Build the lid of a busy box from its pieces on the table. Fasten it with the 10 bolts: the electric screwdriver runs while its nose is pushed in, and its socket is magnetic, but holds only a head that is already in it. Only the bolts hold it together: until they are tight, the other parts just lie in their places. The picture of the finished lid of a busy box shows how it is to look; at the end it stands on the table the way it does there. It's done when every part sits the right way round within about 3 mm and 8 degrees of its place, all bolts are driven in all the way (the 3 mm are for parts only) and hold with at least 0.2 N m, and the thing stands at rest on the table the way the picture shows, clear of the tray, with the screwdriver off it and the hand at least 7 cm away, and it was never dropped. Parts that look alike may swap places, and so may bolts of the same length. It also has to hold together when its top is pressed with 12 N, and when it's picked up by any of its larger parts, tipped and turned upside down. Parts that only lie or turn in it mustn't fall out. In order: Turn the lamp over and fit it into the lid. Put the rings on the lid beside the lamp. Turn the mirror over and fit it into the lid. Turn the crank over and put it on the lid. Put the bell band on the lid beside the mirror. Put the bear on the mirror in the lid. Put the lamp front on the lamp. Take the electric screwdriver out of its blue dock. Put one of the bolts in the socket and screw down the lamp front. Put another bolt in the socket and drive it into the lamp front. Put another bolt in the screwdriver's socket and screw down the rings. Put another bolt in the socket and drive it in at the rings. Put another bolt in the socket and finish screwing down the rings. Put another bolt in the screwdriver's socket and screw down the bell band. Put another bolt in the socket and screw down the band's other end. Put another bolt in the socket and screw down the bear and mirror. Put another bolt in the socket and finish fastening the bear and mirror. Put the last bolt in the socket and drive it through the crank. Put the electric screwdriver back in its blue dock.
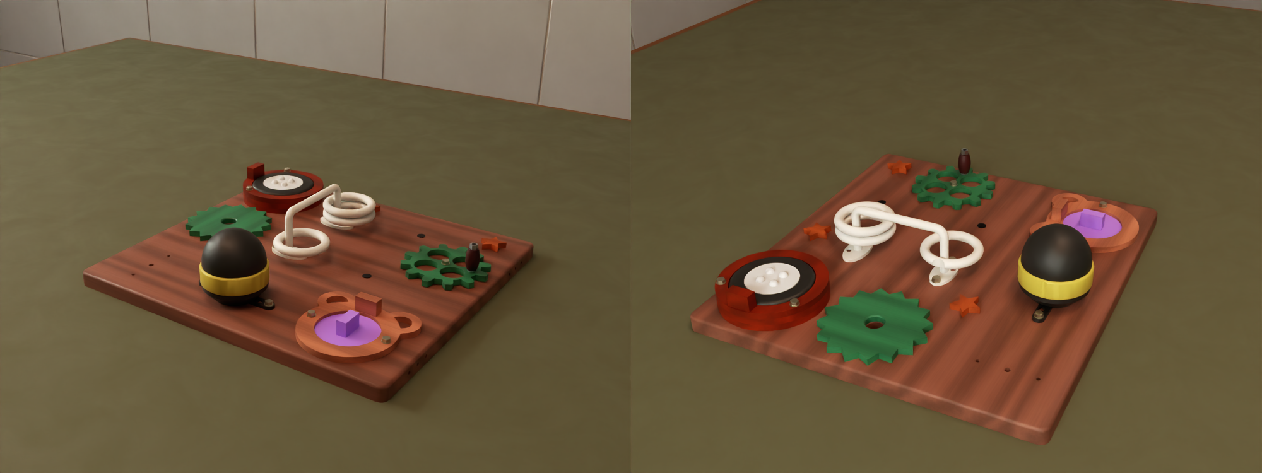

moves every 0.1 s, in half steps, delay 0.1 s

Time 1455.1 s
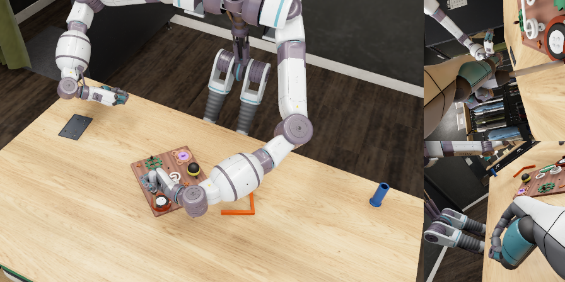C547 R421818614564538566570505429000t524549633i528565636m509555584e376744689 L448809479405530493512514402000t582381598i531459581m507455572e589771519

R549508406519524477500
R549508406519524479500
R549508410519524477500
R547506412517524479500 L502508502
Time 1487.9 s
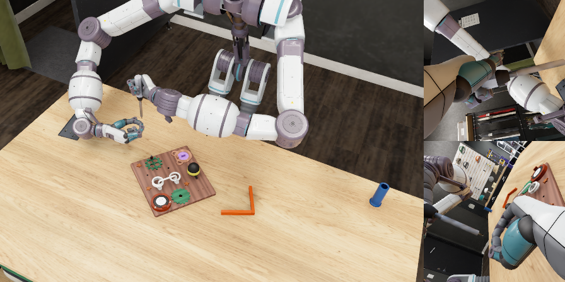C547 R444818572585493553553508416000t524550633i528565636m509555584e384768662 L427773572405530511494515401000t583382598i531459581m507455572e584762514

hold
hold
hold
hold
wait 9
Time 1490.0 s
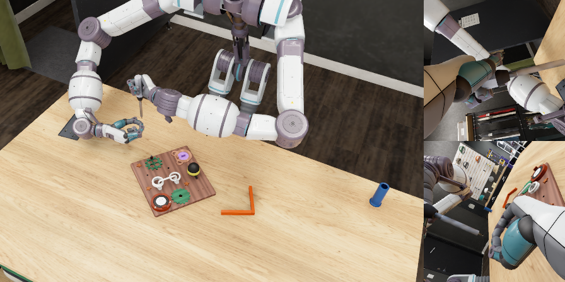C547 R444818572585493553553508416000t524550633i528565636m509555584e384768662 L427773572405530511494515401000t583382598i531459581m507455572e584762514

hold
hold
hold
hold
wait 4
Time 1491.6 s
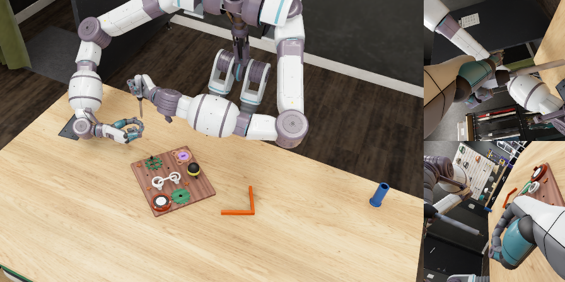C547 R444818572585493553553508416000t524550633i528565636m509555584e384768662 L427773572405530511494515401000t583382598i531459581m507455572e584762514

hold
hold
hold
hold
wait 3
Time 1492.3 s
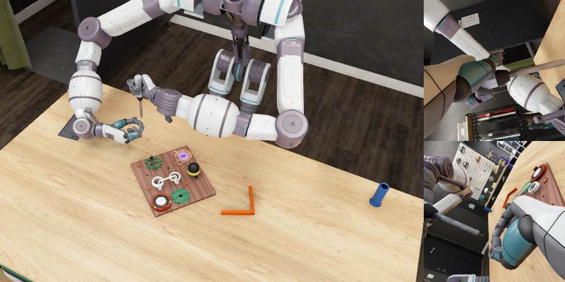C547 R444818572585493553553508416000t524550633i528565636m509555584e384768662 L427773572405530511494515401000t583382598i531459581m507455572e584762514

hold
hold
hold
hold
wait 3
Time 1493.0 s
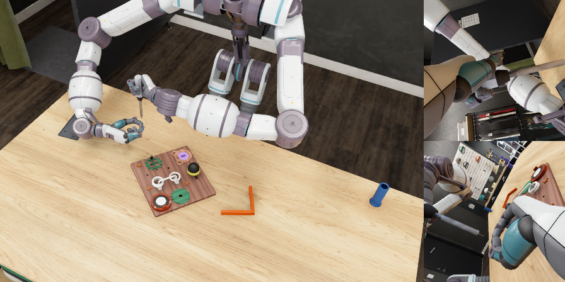C547 R444818572585493553553508416000t524550633i528565636m509555584e384768662 L427773572405530511494515401000t583382598i531459581m507455572e584762514

hold
hold
hold
hold
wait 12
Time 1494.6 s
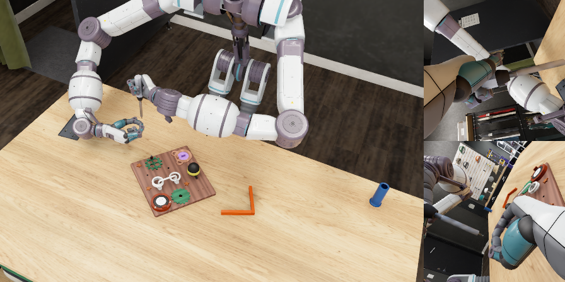C547 R444818572585493553553508416000t524550633i528565636m509555584e384768662 L427773572405530511494515401000t583382598i531459581m507455572e584762514

hold
hold
hold
hold
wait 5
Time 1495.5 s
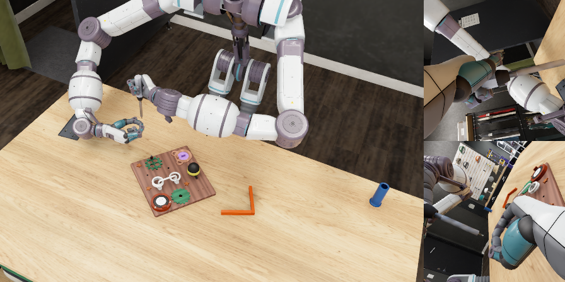C547 R444818572585493553553508416000t524550633i528565636m509555584e384768662 L427773572405530511494515401000t583382598i531459581m507455572e584762514

hold
hold
hold
hold
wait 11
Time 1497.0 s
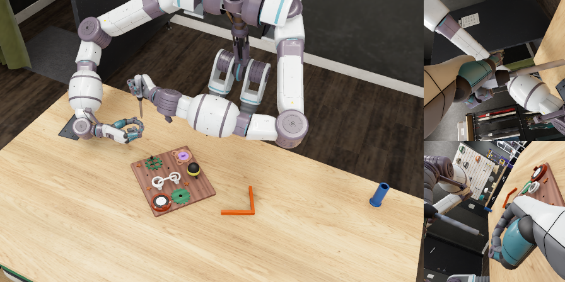C547 R444818572585493553553508416000t524550633i528565636m509555584e384768662 L427773572405530511494515401000t583382598i531459581m507455572e584762514

hold
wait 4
L500498498
R496502496 L504496488
R488504492 L509494472
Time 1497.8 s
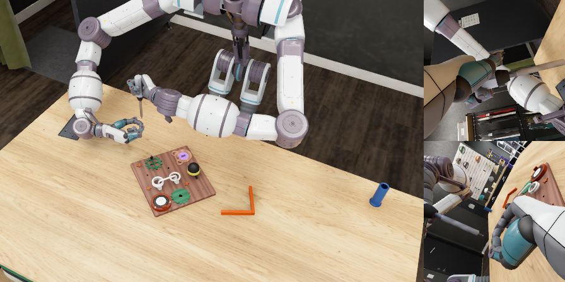C547 R444818572585493553553508416000t524550633i528565636m509555584e384768662 L427773572405530511494515401000t583382598i531459581m507455572e585762514

R478506487498500502500 L518492451
R464504487496502508500 L522492431500498498500
R444496498491506520500t500499499i500502499m500500502 L527504417500496498500
R424490509487510530500t500494500i499508500m500498505 L529514413500494498500
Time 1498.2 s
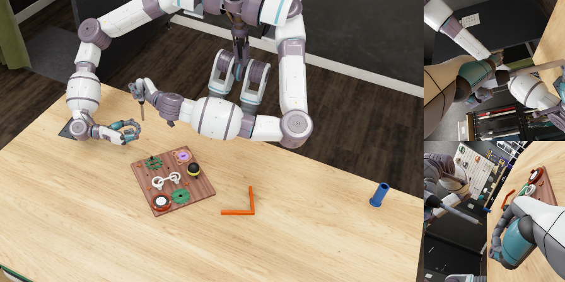C547 R438820569585497552552508415000t524549633i528565636m509555584e383766661 L431772561405530510495515401000t583382598i531459581m507455572e591762514

R413488515485512533500t500492501i499510500m500499505 L531528413498492500500
R413492517485512533500t500493501m500499505 L529532411498490500500
R413494517487512536500m499501504 L531538409500488498500
R413494517487512536500 L531534407500488498500
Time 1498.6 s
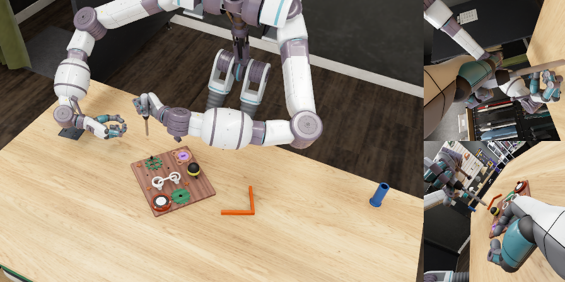C547 R421819572587522544542510410002t524542634i527574635m509553591e378755671 L437778542405530504500515401000t583382598i531459581m507455572e600765517

R413492517485512535500 L531532407500488498500
R413492517485512533500 L529534409500490498500
R415492515485512535500 L529538417500490500500
R417496515485512535500 L526544429498490500500
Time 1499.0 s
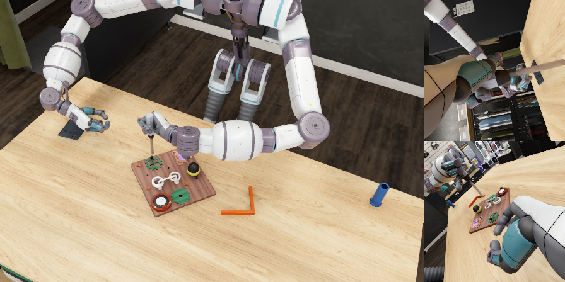C547 R403819575582547533532510406003t524541634i527575635m508554593e375745680 L443785523405530498507515401000t583382598i531459581m507455572e605768519

R417494515485512535500 L522552447
R417494515485512533500 L515552465500496498500
R417496517487512534500 L509556480
R419500517487512536500 L504550486
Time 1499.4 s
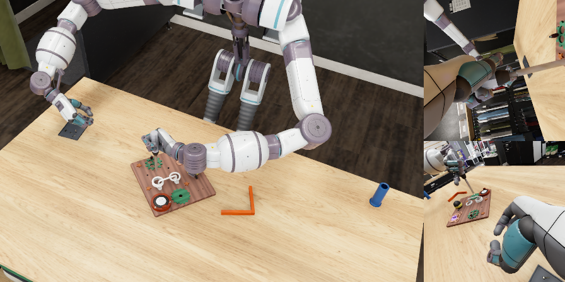C547 R385819577570568520521507403003t524541634i527575635m508554593e374737689 L448796513405530494511515402000t583382598i531459581m507455572e607772522

R425502515487512536500 L502544490
R431510514487512536500 L500532492
R439520514487512536500 L500522496
R445530514489514538500 L500512500
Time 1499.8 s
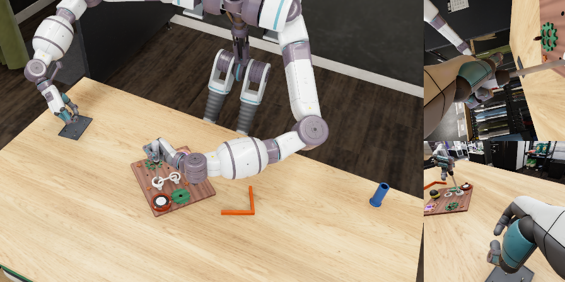C547 R369821579552585508512502401003t524541634i527575635m508554593e374731697 L448804511405530494511515402000t583382598i531459581m507455572e605775524

R458544513491514538500 L500504500
R466554511493512536500
R476562507493512534500
R482562505495512532500
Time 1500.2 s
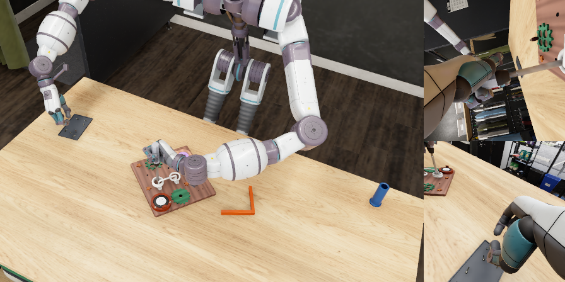C547 R360830581530595499503498400003t524541634i527575635m508554593e375728701 L448805511405530494511515402000t583382598i531459581m507455572e605776524

R490554504495510526500
R494544504497506520500
R494530504498504514500
R496518502498504510500
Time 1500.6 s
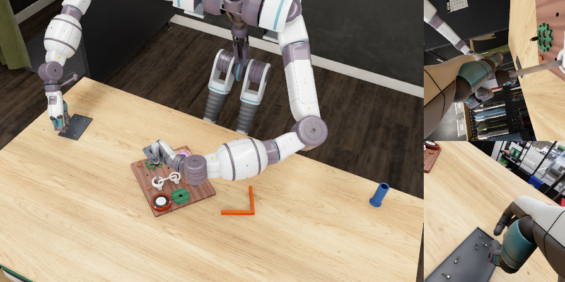C547 R356841582513599495498495400003t524541634i527575635m508554593e376729702 L448805511405530494511515402000t583382598i531459581m507455572e605776524

hold
R500502500
hold
hold
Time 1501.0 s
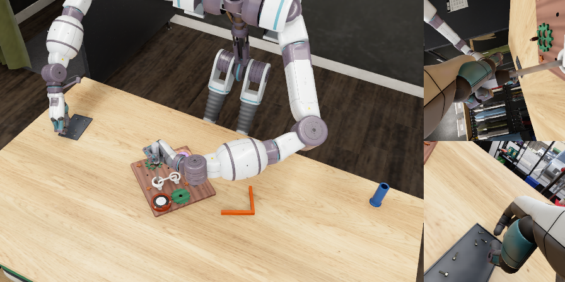C547 R356842582510599494497494400003t524541634i527575635m508554593e376729702 L448805511405530493511515402000t583382598i531459581m507455572e605776524

hold
hold
hold
hold
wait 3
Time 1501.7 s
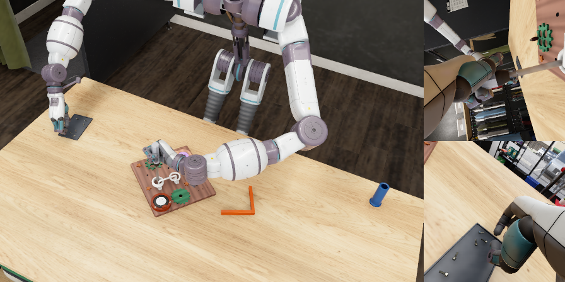C547 R356842582510599494497494400003t524541634i527575635m508554593e376729702 L448805511405530493511515402000t583382598i531459581m507455572e605776524

hold
hold
hold
hold
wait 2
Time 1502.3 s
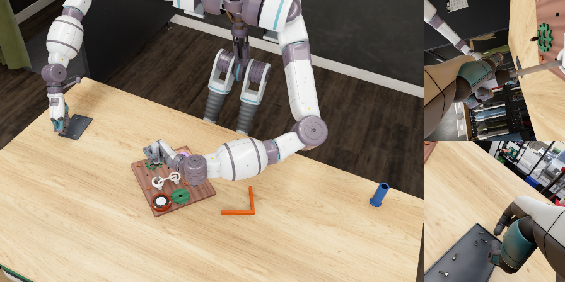C547 R356842582510599494497494400003t524541634i527575635m508554593e376729702 L448805511405530493511515402000t583382598i531459581m507455572e605776524

hold
hold
hold
hold
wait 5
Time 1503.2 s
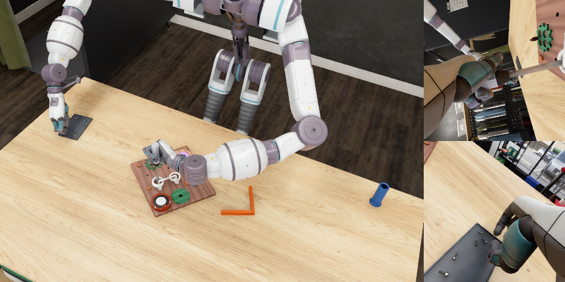C547 R356842582510599494496494400003t524541634i527575635m508554593e376729702 L448805511405530493511515402000t583382598i531459581m507455572e605776524

hold
hold
hold
hold
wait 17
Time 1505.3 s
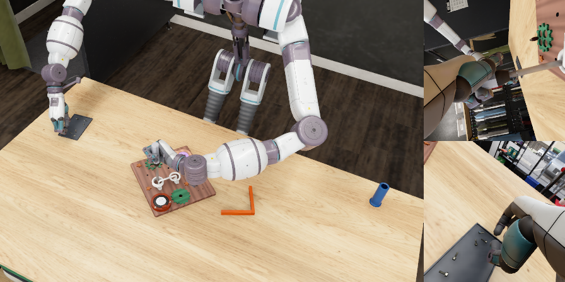C547 R356842582510599494497494400003t524541634i527575635m508554593e376729702 L448805511405530493511515402000t583382598i531459581m507455572e605776524

hold
hold
hold
hold
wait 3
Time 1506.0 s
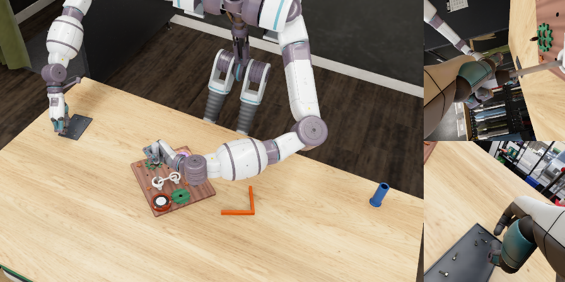C547 R356842582510599494496494400003t524541634i527575635m508554593e376729702 L448805511405530493511515402000t583382598i531459581m507455572e605776524

hold
hold
hold
hold
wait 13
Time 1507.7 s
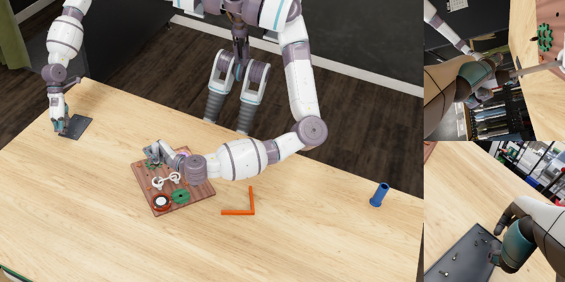C547 R356842582510599494497494400003t524541634i527575635m508554593e376729702 L448805511405530493511515402000t583382598i531459581m507455572e605776524

hold
hold
hold
hold
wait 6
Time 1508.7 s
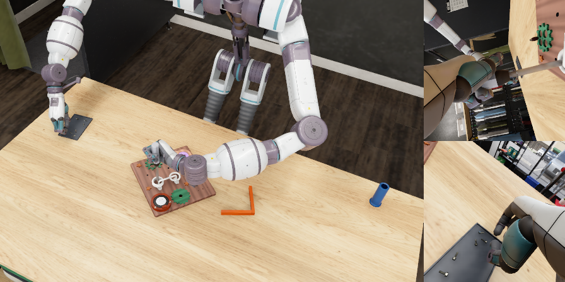C547 R356842582510599494496494400003t524541634i527575635m508554593e376729702 L448805511405530493511515402000t583382598i531459581m507455572e605776524

hold
hold
hold
hold
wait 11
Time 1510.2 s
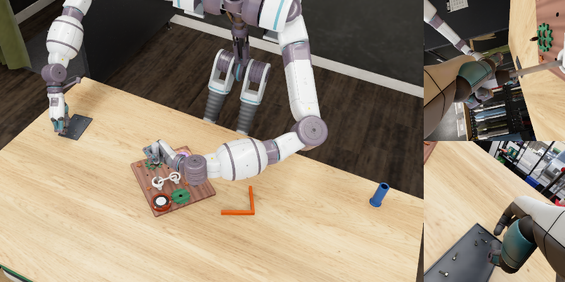C547 R356842582510599494496494400003t524541634i527575635m508554593e376729702 L448805511405530493511515402000t583382598i531459581m507455572e605776524

hold
hold
hold
hold
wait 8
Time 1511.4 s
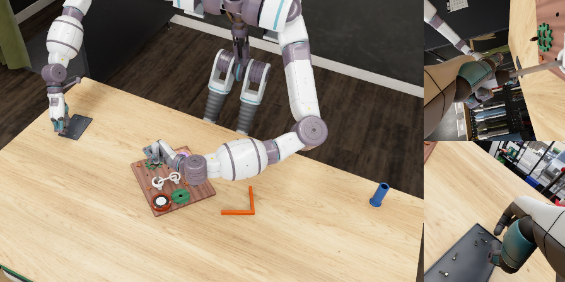C547 R356842582510599494496494400003t524541634i527575635m508554593e376729702 L448805511405530493511515402000t583382598i531459581m507455572e605776524

hold
hold
hold
hold
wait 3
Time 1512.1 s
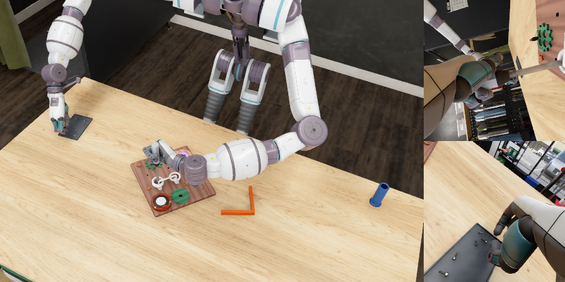C547 R356842582510599494496494400003t524541634i527575635m508554593e376729702 L448805511405530493511515402000t583382598i531459581m507455572e605776524

hold
hold
hold
hold
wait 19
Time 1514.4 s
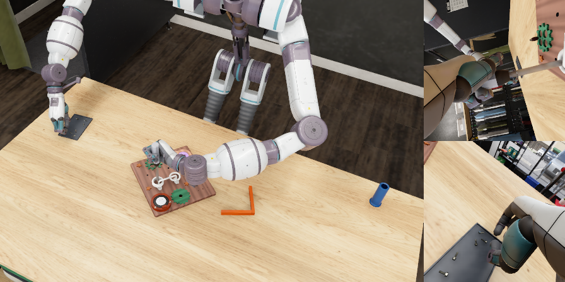C547 R356842582510599494496494400003t524541634i527575635m508554593e376729702 L448805511405530493511515402000t583382598i531459581m507455572e605776524

hold
hold
hold
hold
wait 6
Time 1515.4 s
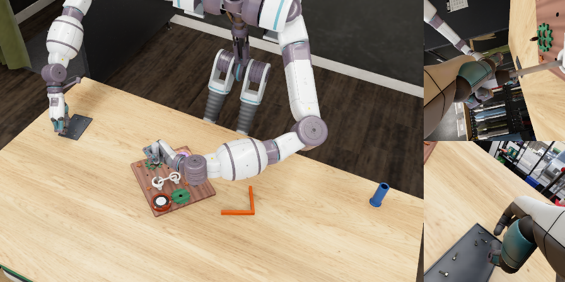C547 R356842582510599494497494400003t524541634i527575635m508554593e376729702 L448805511405530493511515402000t583382598i531459581m507455572e605776524

hold
hold
hold
hold
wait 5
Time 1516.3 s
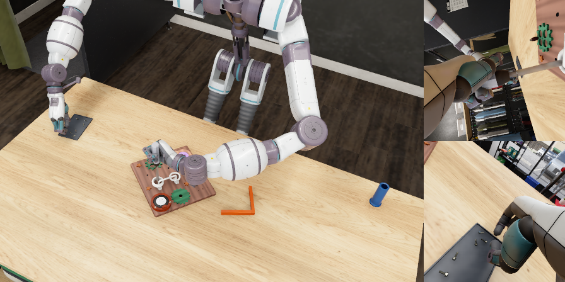C547 R356842582510599494497494400003t524541634i527575635m508554593e376729702 L448805511405530493511515402000t583382598i531459581m507455572e605776524

hold
hold
hold
hold
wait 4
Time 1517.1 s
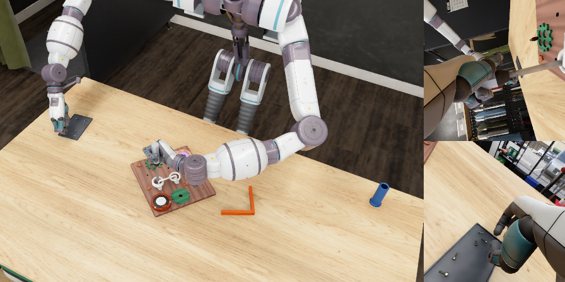C547 R356842582510599494496494400003t524541634i527575635m508554593e376729702 L448805511405530493511515402000t583382598i531459581m507455572e605776524

hold
hold
hold
hold
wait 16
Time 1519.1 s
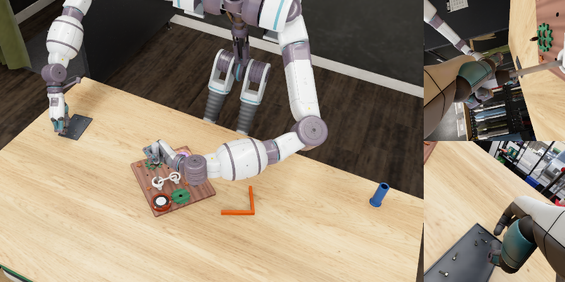C547 R356842582510599494497494400003t524541634i527575635m508554593e376729702 L448805511405530493511515402000t583382598i531459581m507455572e605776524

hold
hold
hold
hold
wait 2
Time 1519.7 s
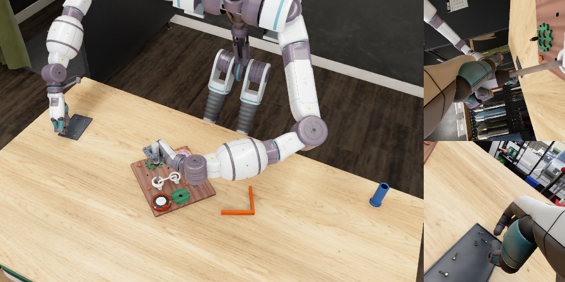C547 R356842582510599494496494400003t524541634i527575635m508554593e376729702 L448805511405530493511515402000t583382598i531459581m507455572e605776524

hold
hold
hold
hold
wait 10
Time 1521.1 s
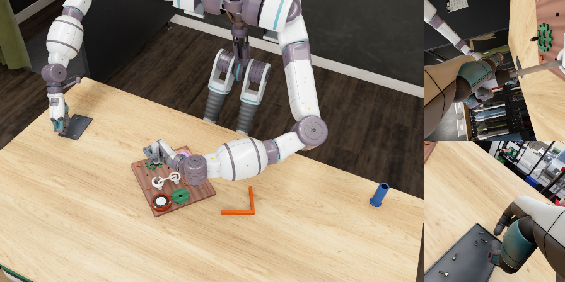C547 R356842582510599494496494400003t524541634i527575635m508554593e376729702 L448805511405530493511515402000t583382598i531459581m507455572e605776524

hold
hold
hold
hold
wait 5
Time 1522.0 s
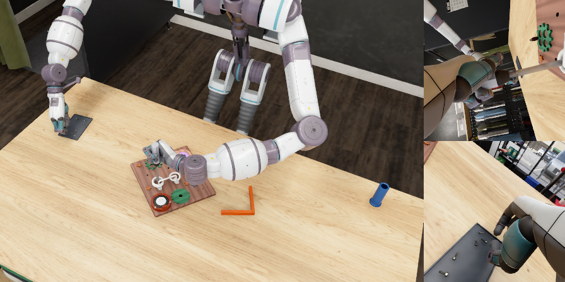C547 R356842582510599494497494400003t524541634i527575635m508554593e376729702 L448805511405530493511515402000t583382598i531459581m507455572e605776524

hold
hold
hold
hold
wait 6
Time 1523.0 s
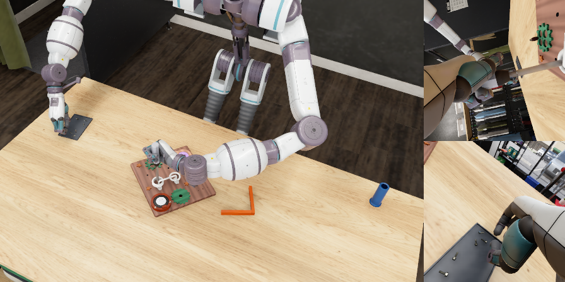C547 R356842582510599494496494400003t524541634i527575635m508554593e376729702 L448805511405530493511515402000t583382598i531459581m507455572e605776524

hold
hold
hold
hold
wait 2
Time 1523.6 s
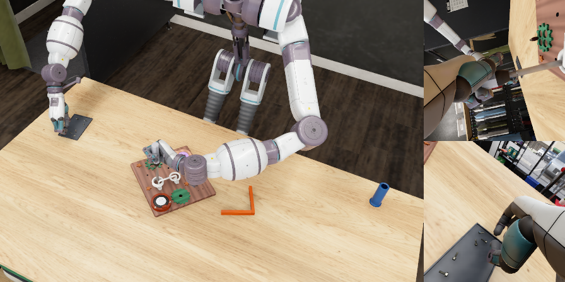C547 R356842582510599494497494400003t524541634i527575635m508554593e376729702 L448805511405530493511515402000t583382598i531459581m507455572e605776524

hold
hold
hold
hold
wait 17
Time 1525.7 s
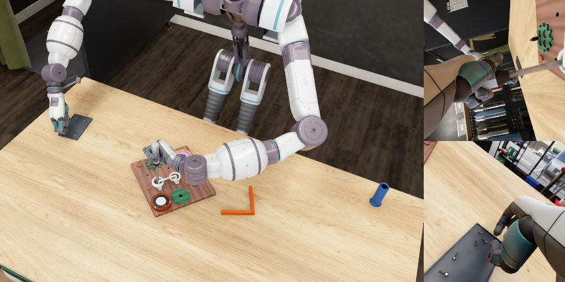C547 R356842582510599494496494400003t524541634i527575635m508554593e376729702 L448805511405530493511515402000t583382598i531459581m507455572e605776524

hold
hold
hold
hold
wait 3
